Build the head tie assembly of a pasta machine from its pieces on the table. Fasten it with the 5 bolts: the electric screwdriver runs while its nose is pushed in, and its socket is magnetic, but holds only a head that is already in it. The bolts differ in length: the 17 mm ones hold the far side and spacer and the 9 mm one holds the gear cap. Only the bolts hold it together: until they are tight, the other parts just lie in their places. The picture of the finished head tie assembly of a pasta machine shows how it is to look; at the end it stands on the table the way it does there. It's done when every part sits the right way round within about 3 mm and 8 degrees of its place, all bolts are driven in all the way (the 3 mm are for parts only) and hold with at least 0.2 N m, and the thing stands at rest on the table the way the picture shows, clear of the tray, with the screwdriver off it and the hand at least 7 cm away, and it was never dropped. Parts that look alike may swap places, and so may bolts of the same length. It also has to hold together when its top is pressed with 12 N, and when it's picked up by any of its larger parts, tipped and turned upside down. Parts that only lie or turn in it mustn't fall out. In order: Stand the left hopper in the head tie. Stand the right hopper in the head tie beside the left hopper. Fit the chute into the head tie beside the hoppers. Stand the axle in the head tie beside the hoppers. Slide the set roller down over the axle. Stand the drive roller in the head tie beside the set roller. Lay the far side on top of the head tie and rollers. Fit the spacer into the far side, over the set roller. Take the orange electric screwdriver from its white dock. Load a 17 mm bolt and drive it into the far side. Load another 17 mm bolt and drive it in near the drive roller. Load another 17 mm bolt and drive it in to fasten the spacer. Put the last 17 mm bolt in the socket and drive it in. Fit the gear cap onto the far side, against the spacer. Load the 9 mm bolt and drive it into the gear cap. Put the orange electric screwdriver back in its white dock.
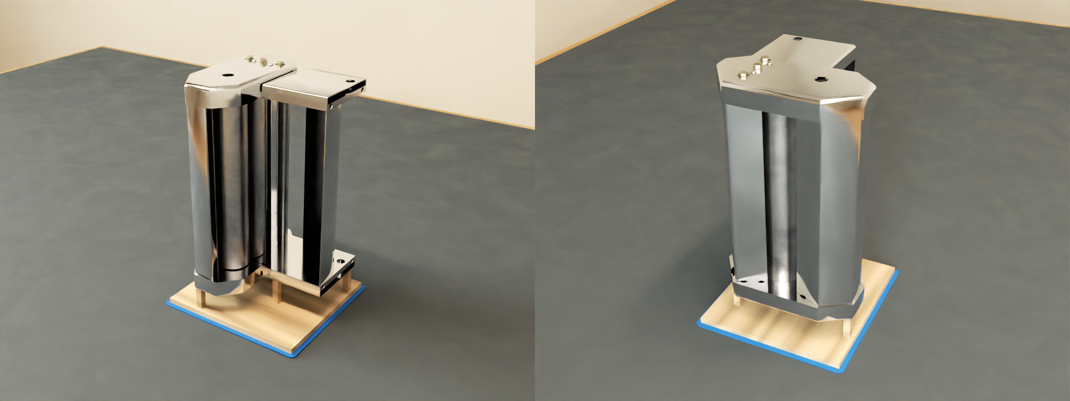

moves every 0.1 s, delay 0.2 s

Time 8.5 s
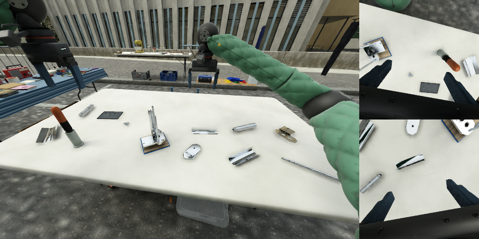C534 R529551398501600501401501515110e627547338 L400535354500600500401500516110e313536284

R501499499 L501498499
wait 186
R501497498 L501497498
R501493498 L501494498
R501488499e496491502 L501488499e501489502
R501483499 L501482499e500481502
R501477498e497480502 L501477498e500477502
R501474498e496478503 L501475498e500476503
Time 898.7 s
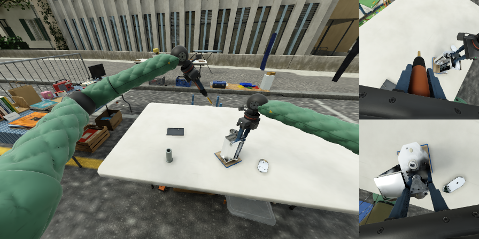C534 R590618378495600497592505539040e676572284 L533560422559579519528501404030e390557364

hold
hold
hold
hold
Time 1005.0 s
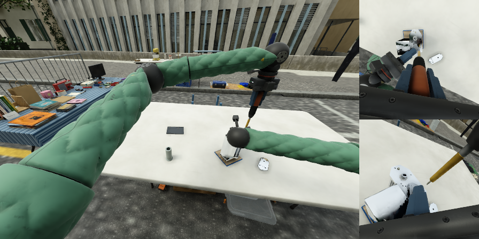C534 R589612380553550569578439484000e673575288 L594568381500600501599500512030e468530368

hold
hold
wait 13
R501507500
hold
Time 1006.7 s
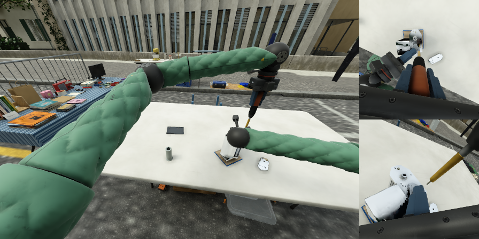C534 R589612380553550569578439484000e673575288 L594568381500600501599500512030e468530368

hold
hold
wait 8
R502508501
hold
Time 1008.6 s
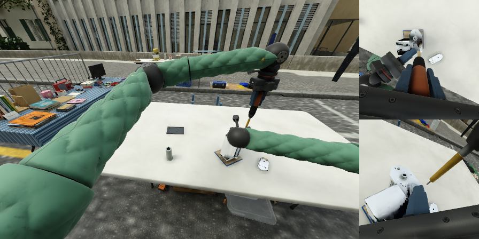C534 R589612380552550569578440484000e673576288 L594568382500600501599500512030e469530368

hold
hold
hold
hold
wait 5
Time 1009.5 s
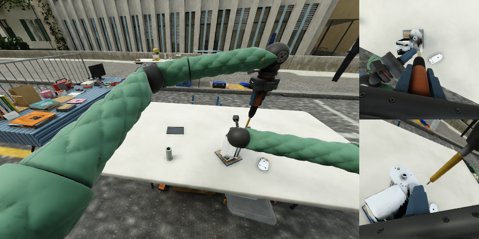C534 R589612380552550569578440484000e673576288 L594568382500600501599500512030e469530368

L499498499
hold
hold
hold
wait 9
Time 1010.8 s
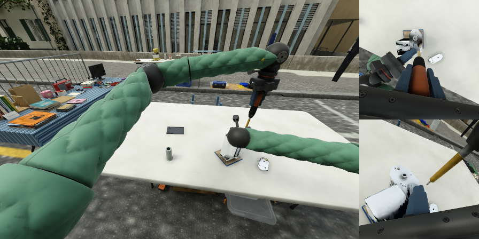C534 R589612380552550569578440484000e673575288 L594568382500600501599500512030e469530368

hold
hold
hold
hold
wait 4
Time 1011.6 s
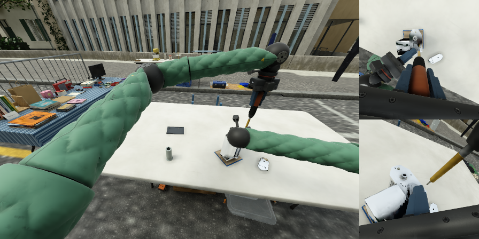C534 R589612380552550569578440484000e673575288 L594568382500600501599500512030e469530368

hold
hold
hold
hold
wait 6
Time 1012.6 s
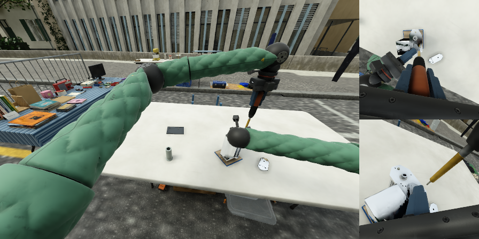C534 R589612380552550569578440484000e673575288 L594568382500600501599500512030e469530368

hold
hold
hold
hold
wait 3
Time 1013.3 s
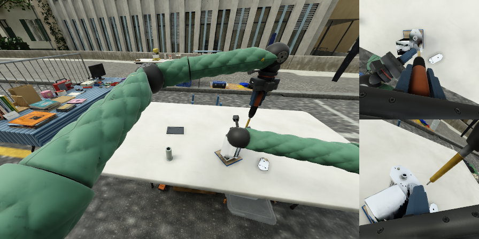C534 R589612380552550569578440484000e673575288 L594568382500600501599500512030e469530368

hold
hold
hold
hold
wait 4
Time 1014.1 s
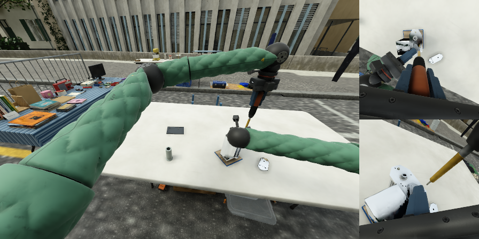C534 R589612380552550569578440484000e673575288 L594568382500600501599500512030e469530368

hold
hold
hold
hold
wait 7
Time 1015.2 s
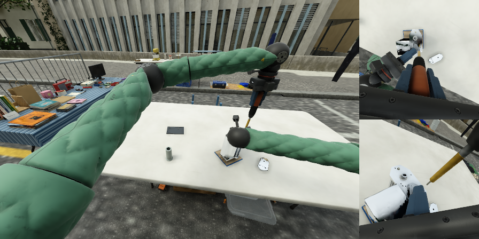C534 R589612380552550569578440484000e673575288 L594568382500600501599500512030e469530368

hold
hold
hold
hold
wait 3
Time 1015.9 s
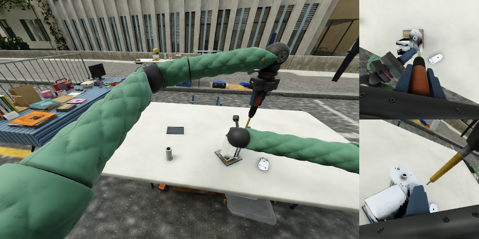C534 R589612380552550569578440484000e673575288 L594568382500600501599500512030e469530368

hold
hold
hold
hold
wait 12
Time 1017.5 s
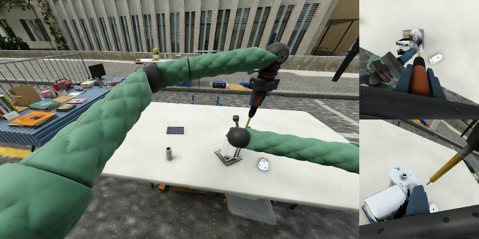C534 R589612380552550569578440484000e673575288 L594568382500600501599500512030e469530368

hold
hold
hold
hold
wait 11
